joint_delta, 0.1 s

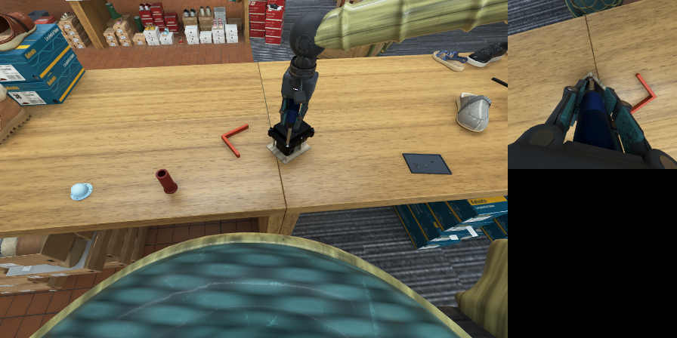R joints 127 35 56 117 -68 -68 -90, 638 -86 223, 2 1 -100, 36 93 2, 32. Torso joints 575. Base. Camera 123 4 654, 59 3 -81, 6 -100 0

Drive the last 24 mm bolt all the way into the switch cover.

R498499498501497504502468 B500500500
